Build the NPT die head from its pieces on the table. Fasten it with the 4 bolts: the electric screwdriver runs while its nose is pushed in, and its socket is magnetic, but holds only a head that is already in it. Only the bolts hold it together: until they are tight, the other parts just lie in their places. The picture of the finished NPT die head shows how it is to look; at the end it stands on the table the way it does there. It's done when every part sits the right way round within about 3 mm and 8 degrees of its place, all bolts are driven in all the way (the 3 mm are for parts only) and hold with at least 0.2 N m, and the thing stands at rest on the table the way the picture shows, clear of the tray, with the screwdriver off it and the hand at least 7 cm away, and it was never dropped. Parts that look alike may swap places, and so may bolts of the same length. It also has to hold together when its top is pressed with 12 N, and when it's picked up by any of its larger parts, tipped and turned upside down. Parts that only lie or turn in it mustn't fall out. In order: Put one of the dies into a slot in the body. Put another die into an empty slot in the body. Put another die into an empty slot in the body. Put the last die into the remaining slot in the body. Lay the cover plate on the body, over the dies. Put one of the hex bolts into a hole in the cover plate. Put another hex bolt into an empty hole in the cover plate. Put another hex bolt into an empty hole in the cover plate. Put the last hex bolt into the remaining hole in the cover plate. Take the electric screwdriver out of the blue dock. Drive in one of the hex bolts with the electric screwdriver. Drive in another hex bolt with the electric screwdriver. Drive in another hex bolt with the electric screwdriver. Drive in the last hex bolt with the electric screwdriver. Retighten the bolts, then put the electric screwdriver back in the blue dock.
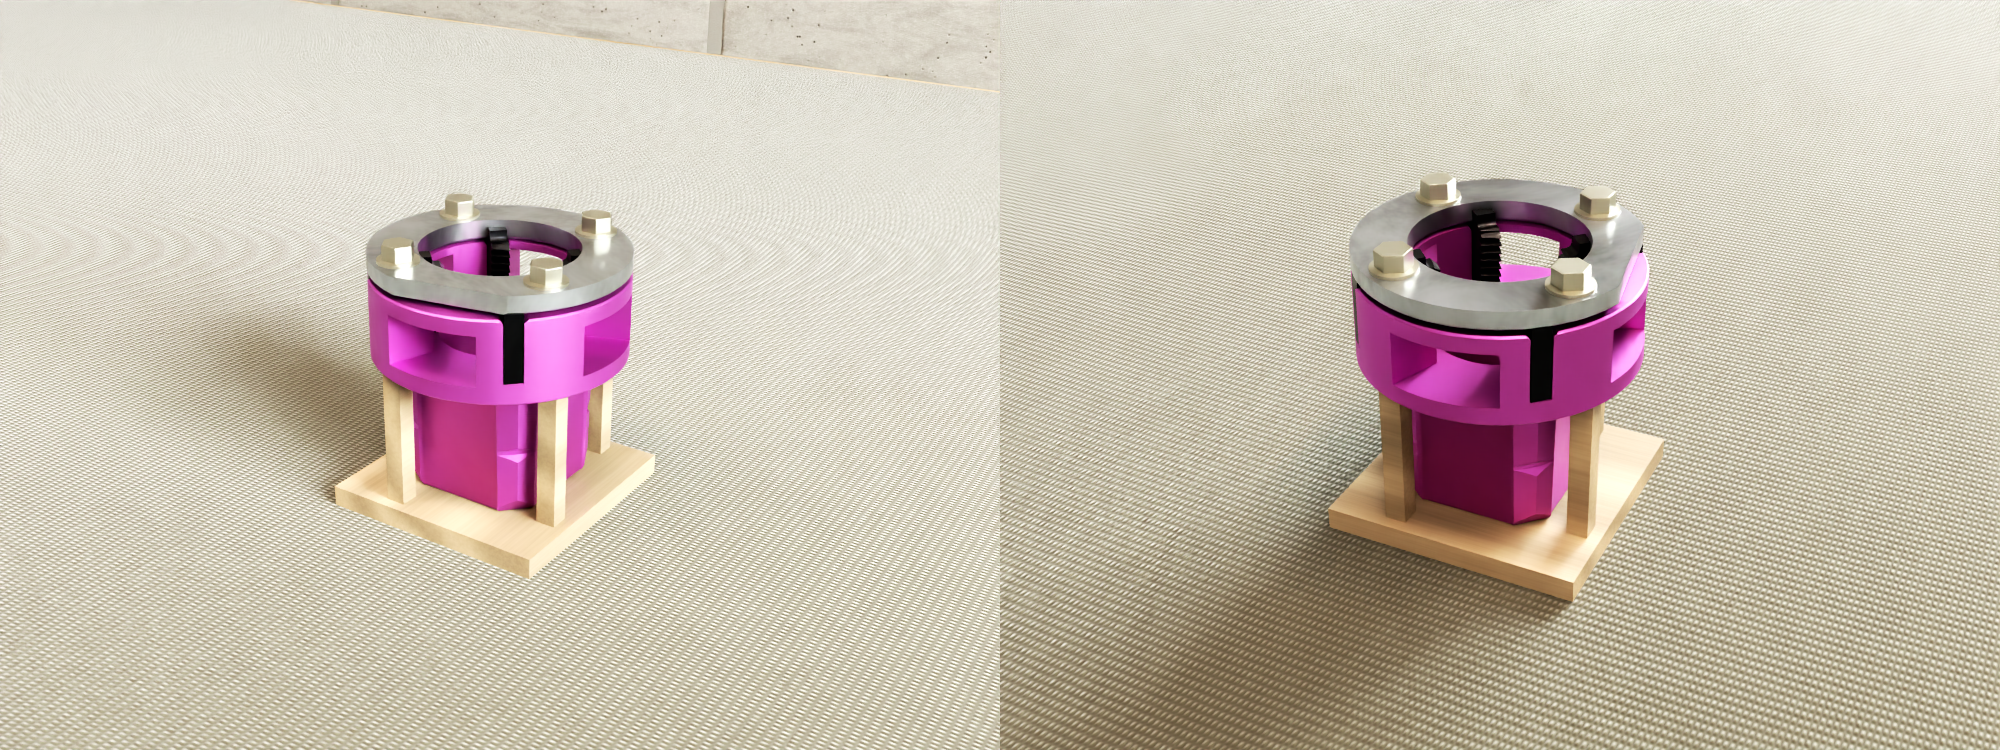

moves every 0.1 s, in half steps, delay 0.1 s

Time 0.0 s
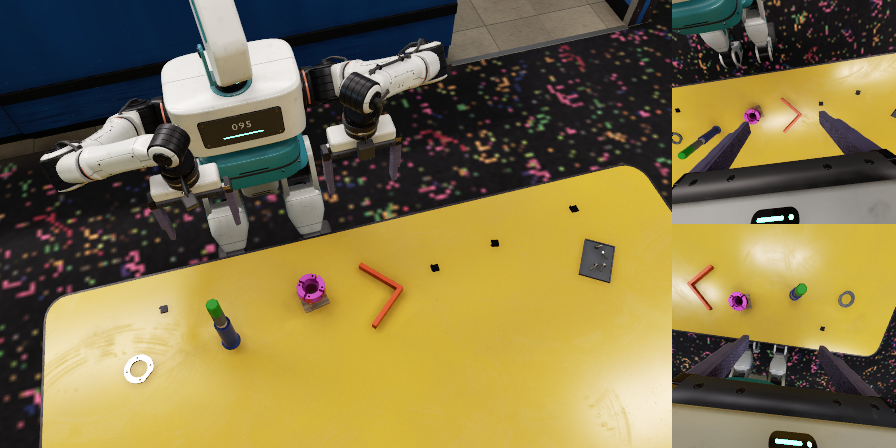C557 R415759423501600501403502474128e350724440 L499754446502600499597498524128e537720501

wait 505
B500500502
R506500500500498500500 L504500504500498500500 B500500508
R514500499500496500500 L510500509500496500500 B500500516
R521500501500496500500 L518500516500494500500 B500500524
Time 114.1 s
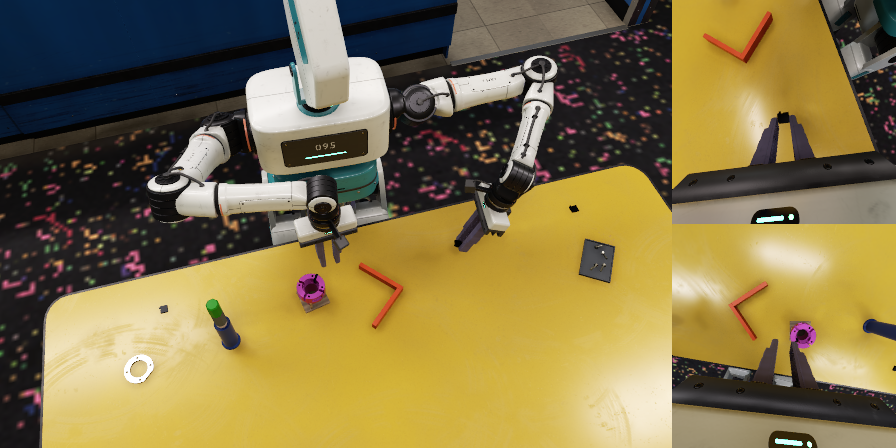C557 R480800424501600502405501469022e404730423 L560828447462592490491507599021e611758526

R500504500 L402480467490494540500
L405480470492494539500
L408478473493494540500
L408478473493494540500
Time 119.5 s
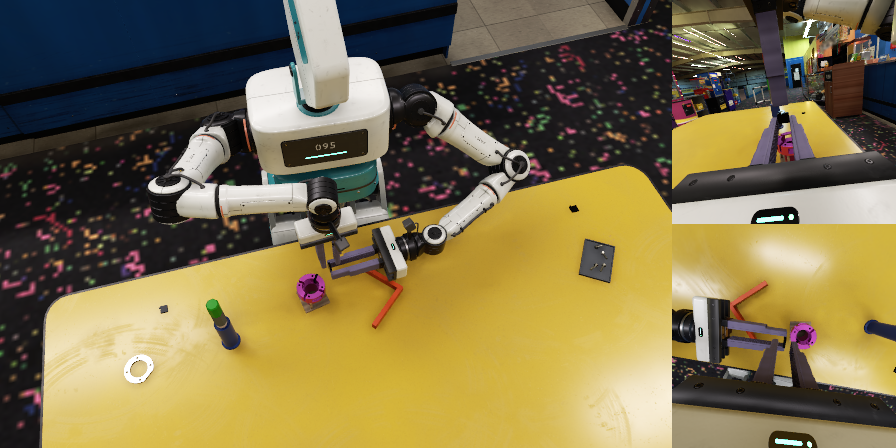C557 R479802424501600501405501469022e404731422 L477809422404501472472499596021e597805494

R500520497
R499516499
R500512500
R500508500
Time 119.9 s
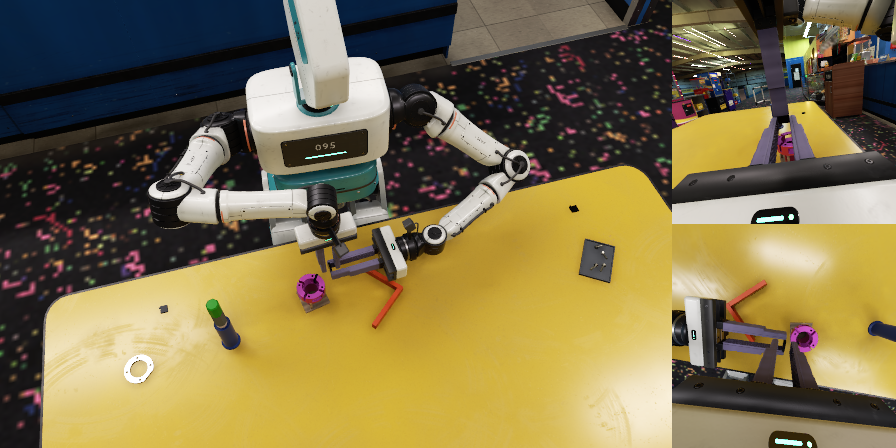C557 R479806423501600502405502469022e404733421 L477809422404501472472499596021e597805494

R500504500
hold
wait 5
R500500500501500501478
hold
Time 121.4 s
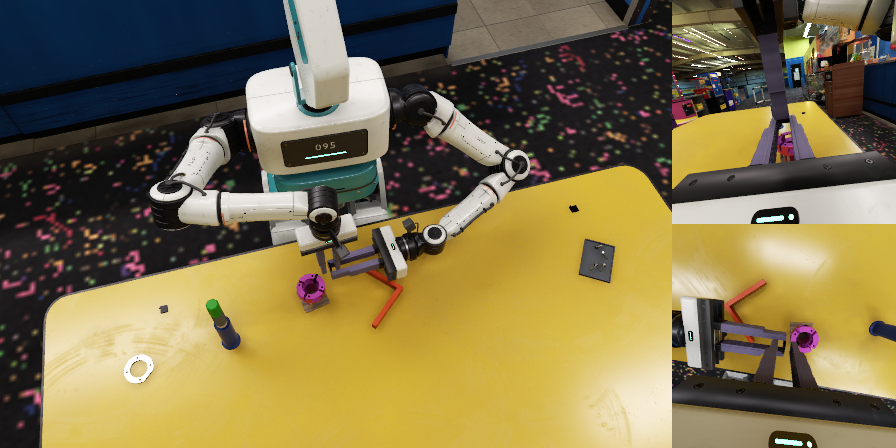C557 R479807423501600503405502469022e404734421 L477809422404501472472499596021e597805494

hold
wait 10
L500500500500500500515
L500500500500500500513
hold
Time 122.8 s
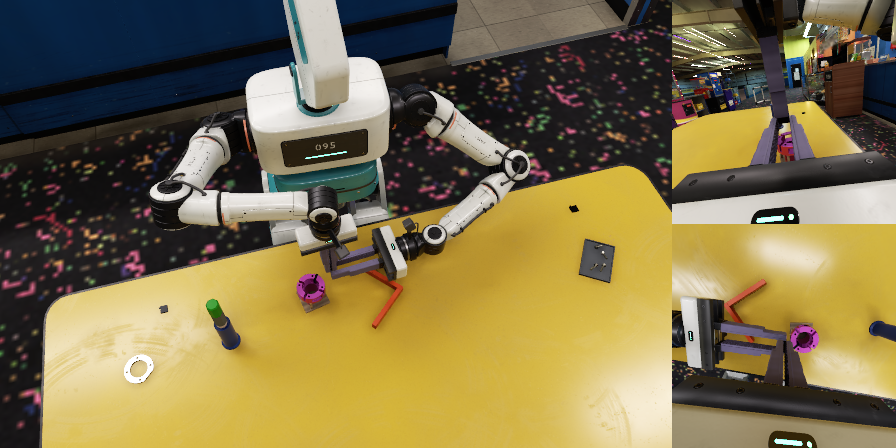C557 R479807423501600503405502469004e404734421 L477809422404501472472499596021e597805494

hold
hold
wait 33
L501498501
R494500497 L507496504
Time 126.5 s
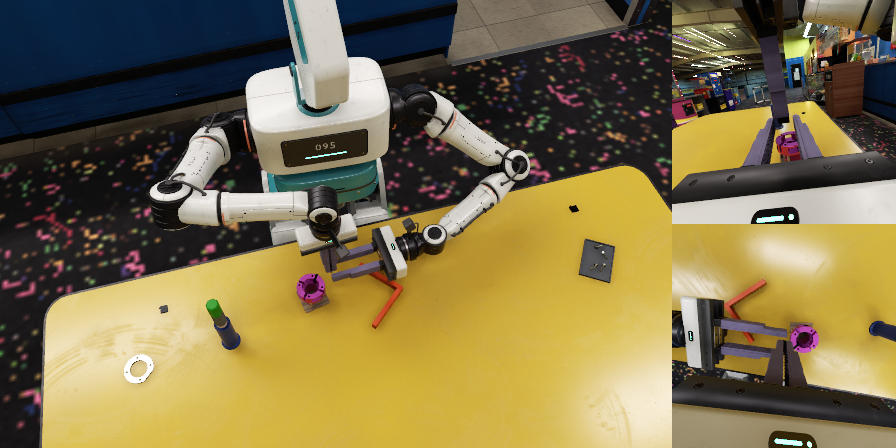C557 R479807423501600503405502469004e404734421 L477809422404501472472499596034e597805494

R486500495500498500500 L516494506499500499505
R476502494500490500500 L532492513495500493500
R469508496500478500500e469504504 L549496518494502489500
R463512499500462500500 L567502521489502482500
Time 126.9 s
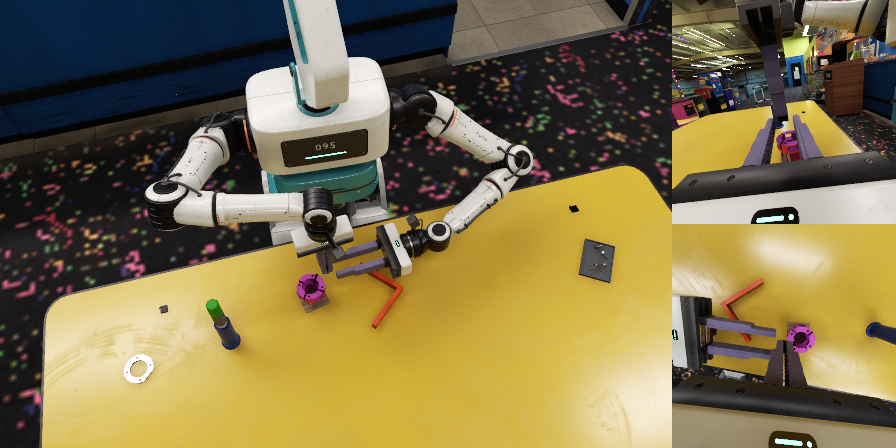C557 R476807422501600503406502466004e401734421 L481807423404503472472502596034e600801497

R459516500500448500500 L580510528486502476500
R458522502499436501500 L586514531485504472497
R458526505499428501500 L586516531483506468500
R463528504501432501500e469522504 L588516532483506468500
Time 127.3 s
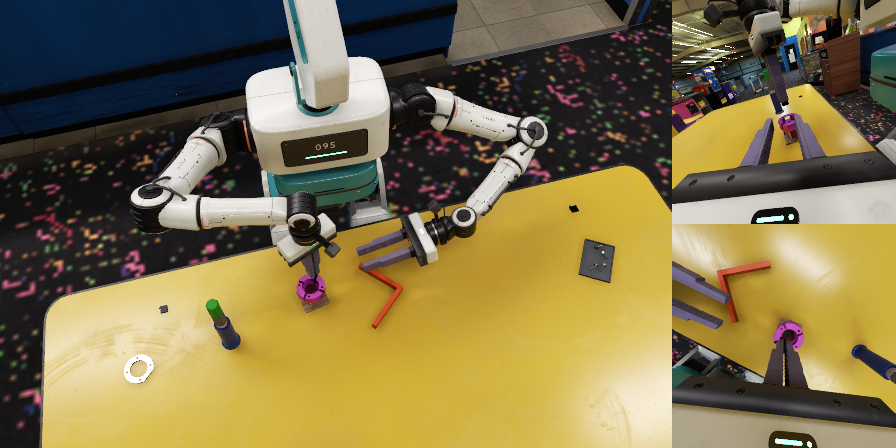C557 R467811422500600502426502433004e392739422 L499809429405517472475515596039e608787508

R470528503501442501500 L589514533483508468500
R480526504499458501500 L592512533483510468500
R487524502499474501500 L592512533485510467500
R493520502500488500500 L593512532485512467500
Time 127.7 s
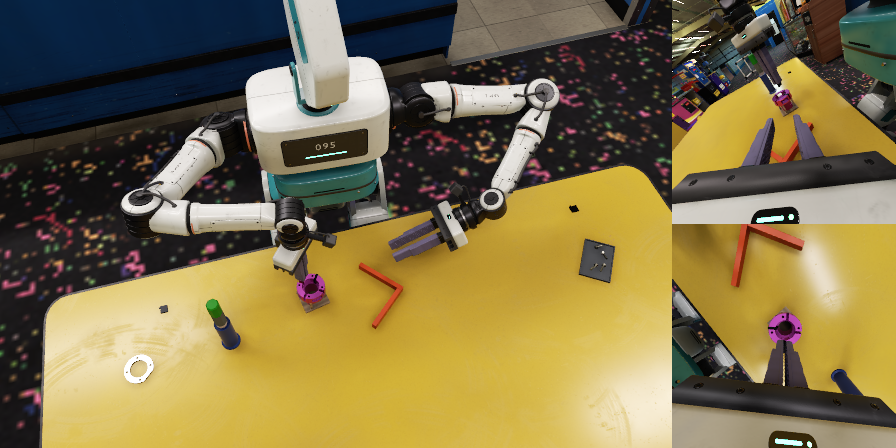C557 R460817423498600502462501408004e386743423 L519813436411537474486533593036e612765519

R499518501 L595512533485514469500
R501512501500500500500 L593512532486514471500e484440532
R501506501 L593516532487514469500
R500502500 L593516532487516467500e484464529
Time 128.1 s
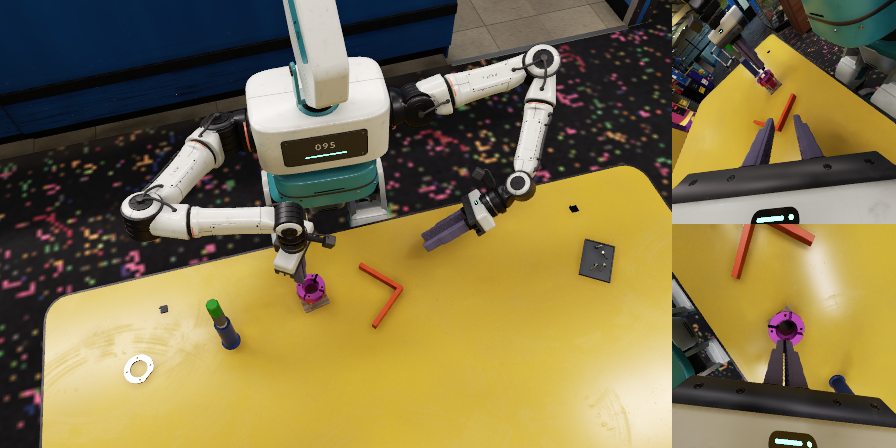C557 R459821423498600502467501406004e386746423 L539815444420555476504545589036e609746527

L592514533489518468500
L595514536490518469500
L599514537490518469500
L598514533490520469500
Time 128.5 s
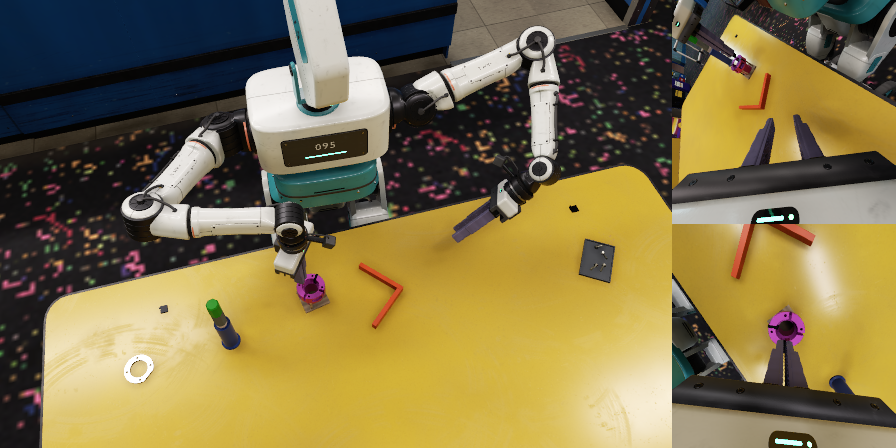C557 R459821423498600502467501406004e386746423 L560819451432571480527549583036e605738533

L595514530492522471500
L596516532493522469500
L595516536493522469500
L596514537495522470500
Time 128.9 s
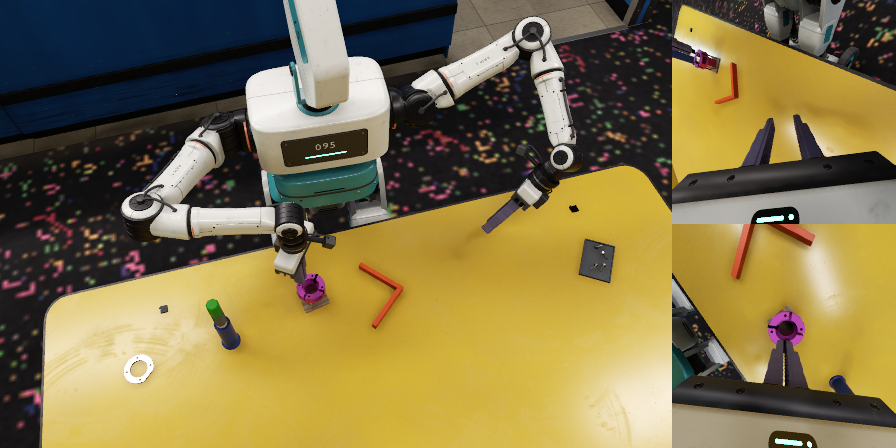C557 R459821423498600502467501406004e386746422 L582822458447583484551546573036e603735536

L598514536497524470500e494486500
L595514536499524472500
L593512534499524472500
L595510533499524472500
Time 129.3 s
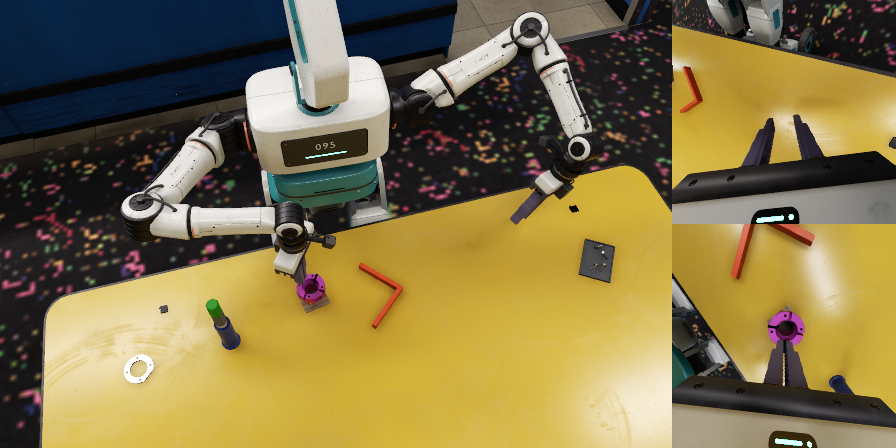C557 R459821423498600502467501406004e386746423 L604825467464592489572535560036e602732537

L596506532502526472500
L596508532502526472500
L596512532503526473500
L592514530505524474500
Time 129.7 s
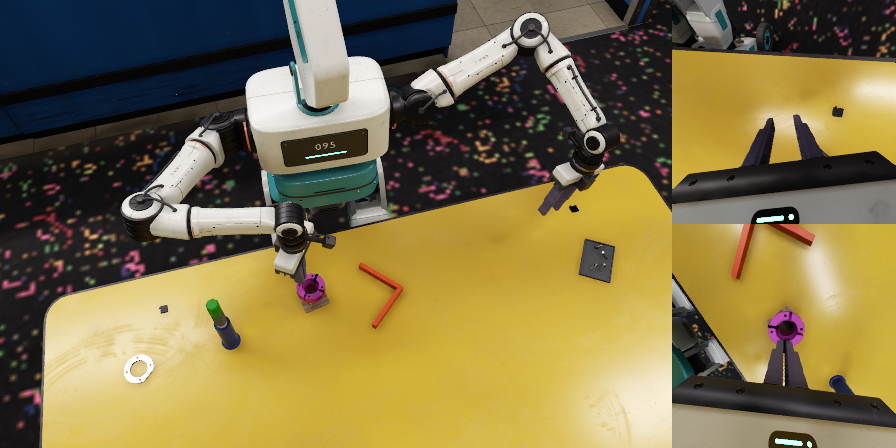C557 R459821423498600502467501406004e386746422 L626827474482598494588519544036e602733537

L582518526505522477500
L565522521504518481500
L545526517502512486500
L525530512502506491500
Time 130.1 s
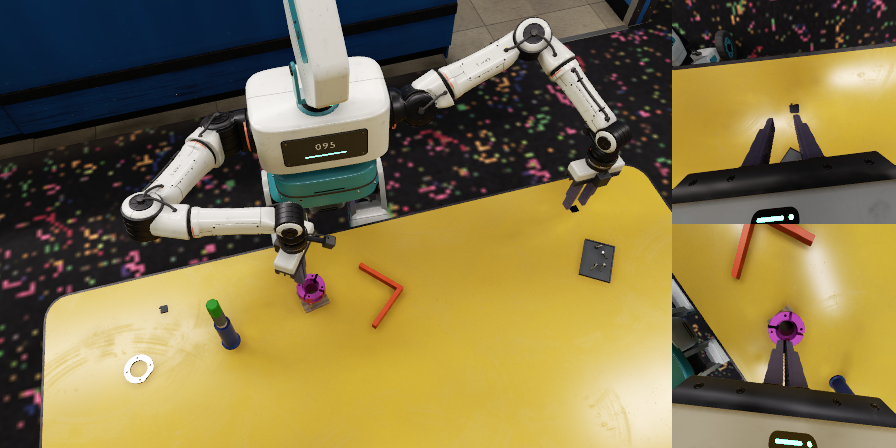C557 R459821423498600502467501406004e386746422 L644831480498600499596503528036e603735535

L510530507501502496500
L503524503
L500514500
hold
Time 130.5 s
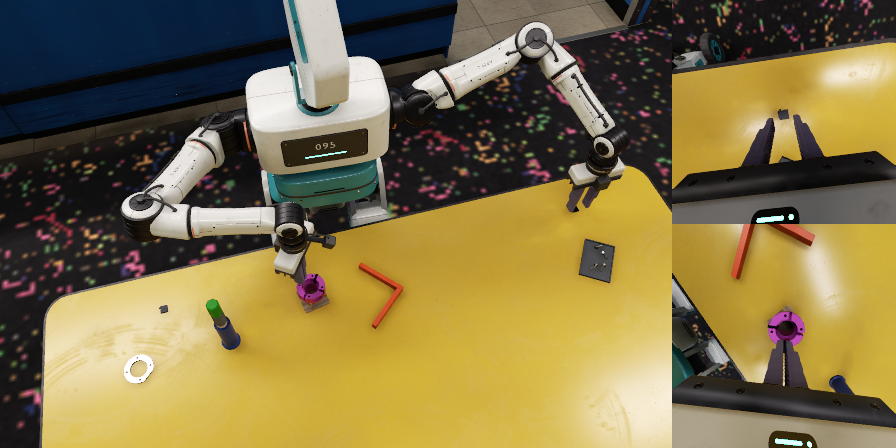C557 R459821423498600502467501406004e386746423 L647838482502600499597499525036e604737534

L499502499
hold
hold
L500500500
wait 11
R500502500
hold
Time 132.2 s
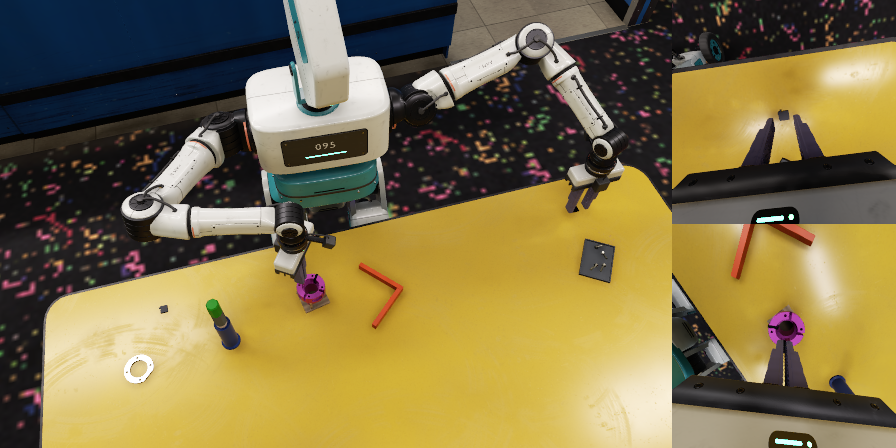C557 R459821423498600502467501406004e386746422 L647838482502600499597498526036e605738534

R500502503
R501504501
hold
R500502500
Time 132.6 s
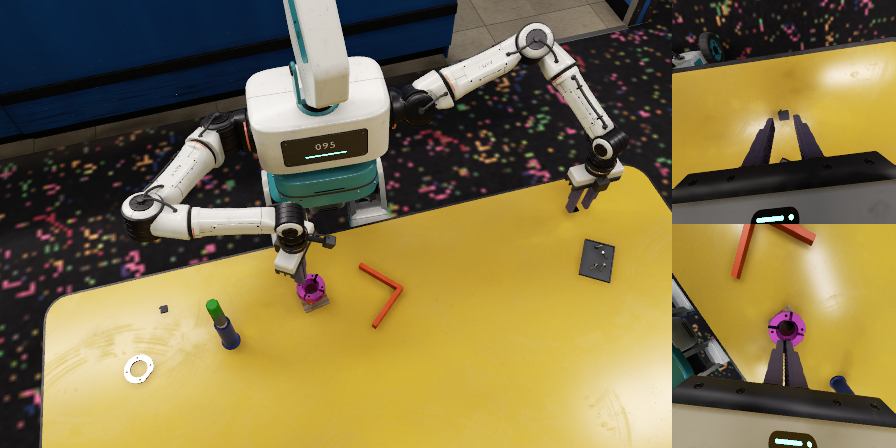C557 R460822423498600502467501406004e386746422 L647838482502600499597498526036e605738534

R499502501
R500504500
R500504500
hold
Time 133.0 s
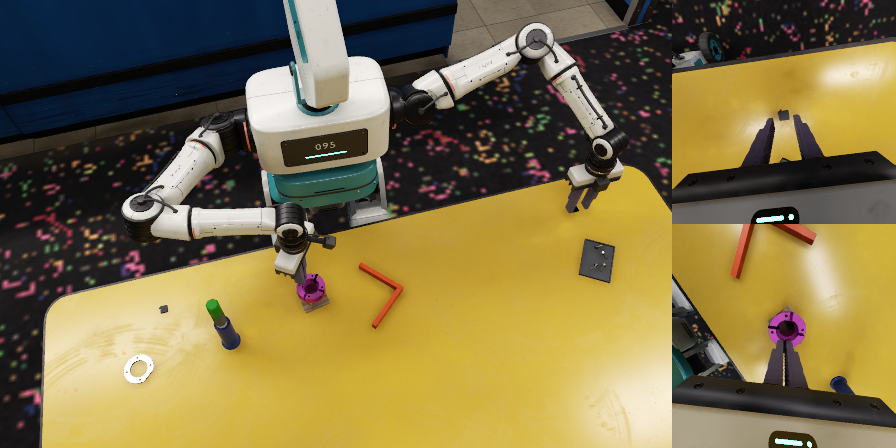C557 R460822423498600502467501406004e386746422 L647838482502600499597498526036e605738534

hold
R499502501
R499504499
R500508497
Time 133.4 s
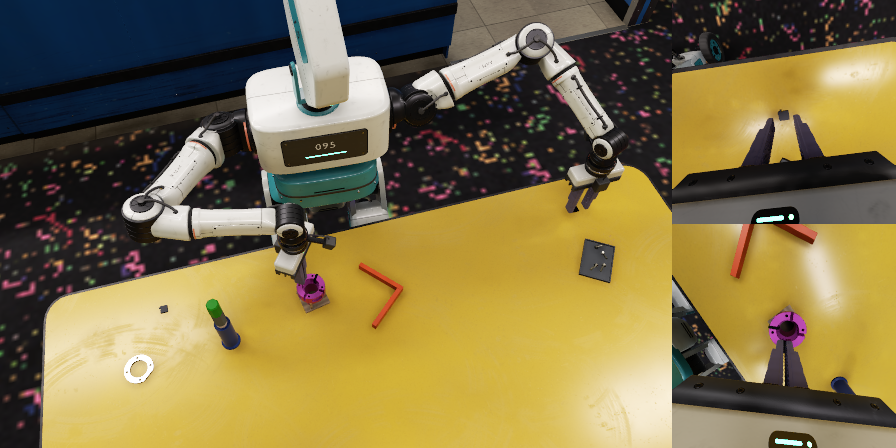C557 R459823424498600502467501406004e386747422 L647838482502600500597498526036e605738534

R501510499
R501508499
R501508499
R499508499
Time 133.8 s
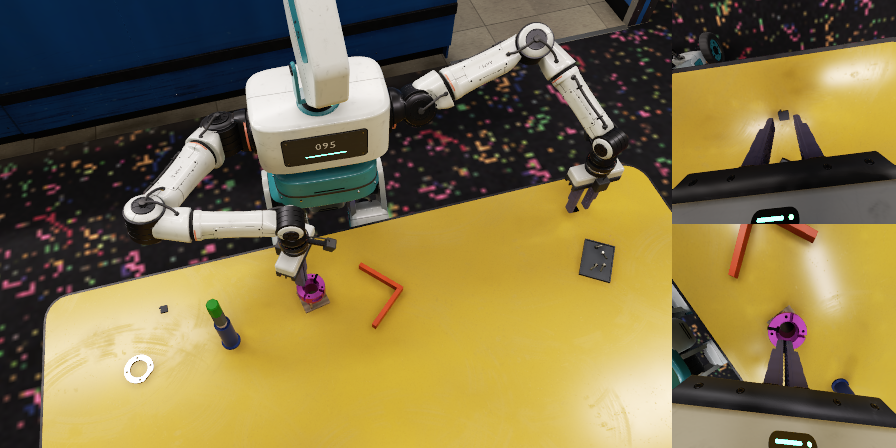C557 R460825423498600502467501406004e386747422 L647838482502600499597498526036e605738534

R499506499
hold
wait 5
R500500500500500500514
R500500500500500500508
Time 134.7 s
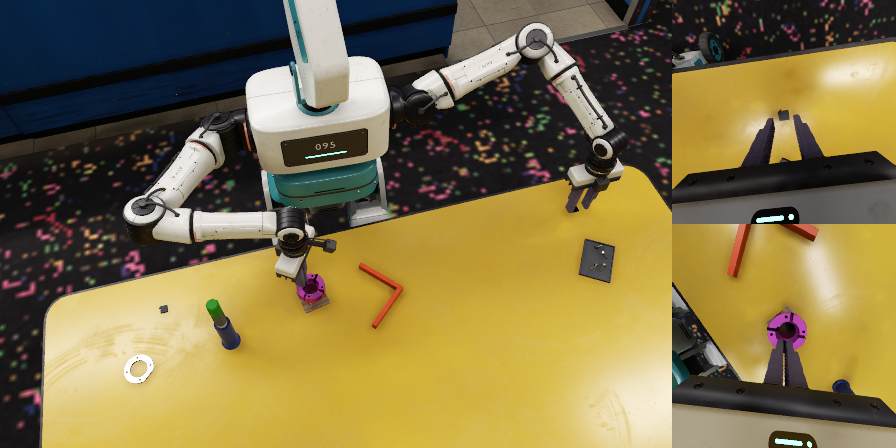C557 R460826423498600502467501406004e386748422 L647838482502600499597498526036e605738534

hold
hold
R500500500
hold
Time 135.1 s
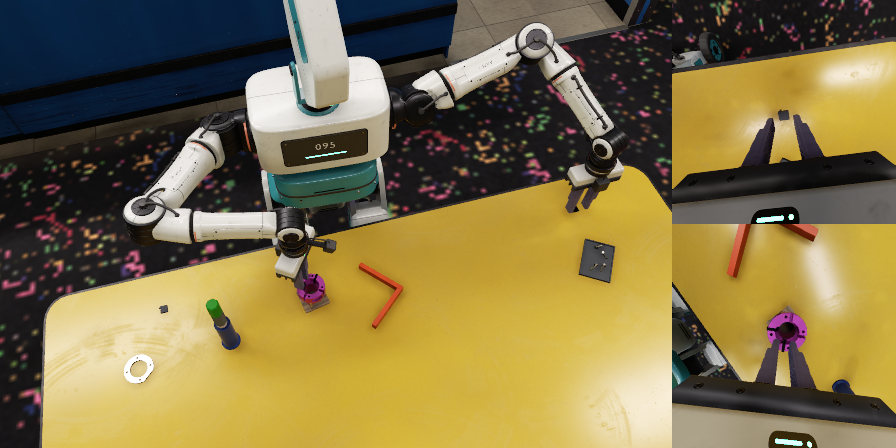C557 R459826423498600502467501406013e386748422 L647838482502600499597498526036e605738534

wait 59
L500502500
L500504500
L501510499
L501514499
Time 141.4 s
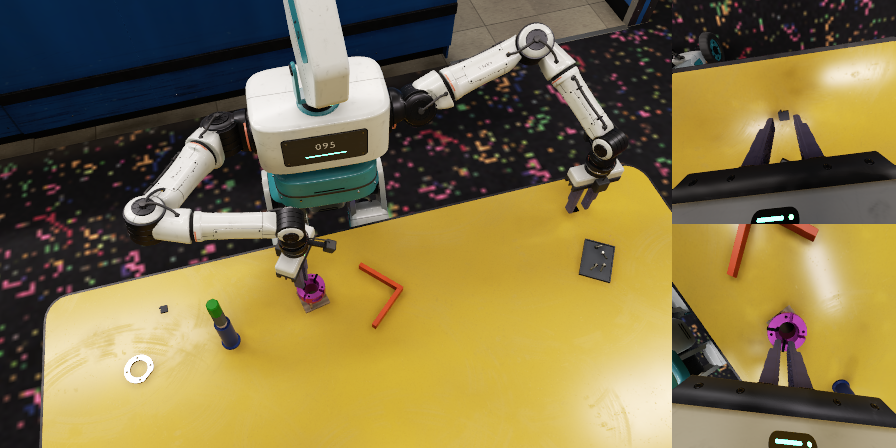C557 R459826423498600502467501406012e386748422 L647839482502600499597498526036e605738534

L500516500
L500514500
L500510500
L500508500
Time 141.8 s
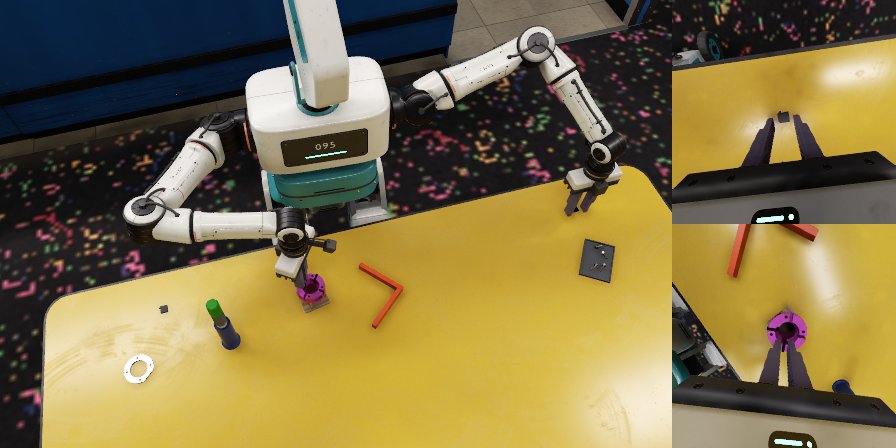C557 R459826423498600502467501406012e386748422 L647842482502600500597498526036e605739533

L500506500
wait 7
L500500500500500500481
hold
hold
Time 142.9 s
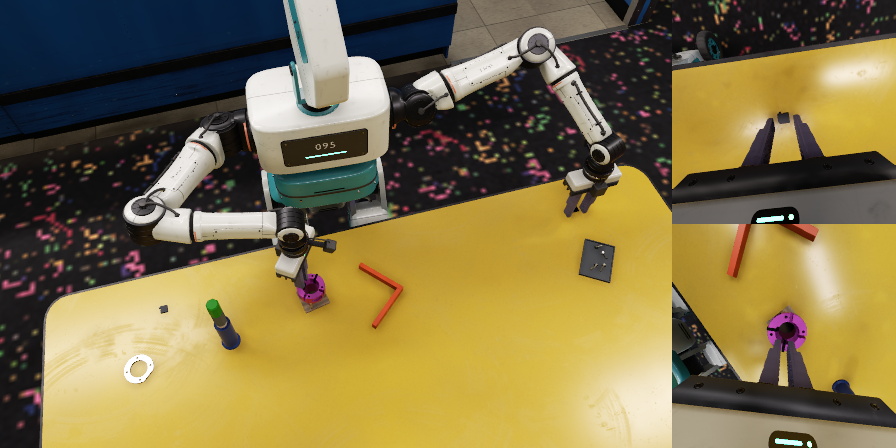C557 R459826423498600502467501406012e386748422 L647843482502600499597498526036e606740533

hold
hold
hold
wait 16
R500494500 L500496500
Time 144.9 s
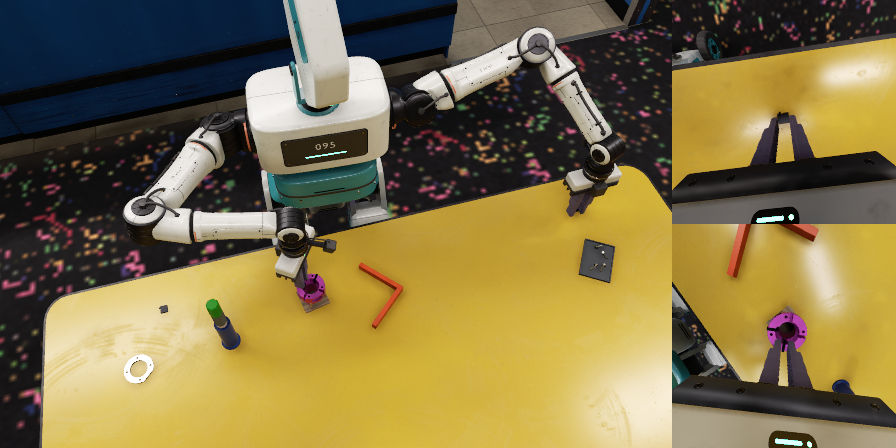C557 R459826423498600502467501406012e386748422 L647843482502600499597498526021e606740533

R500486500500500500510 L500488500
R506474500500508500500 L497474500499498501500
R513460501500520500500 L493462499500496503500
R525448499500534500500e524464500 L480458495499494507500e490478505
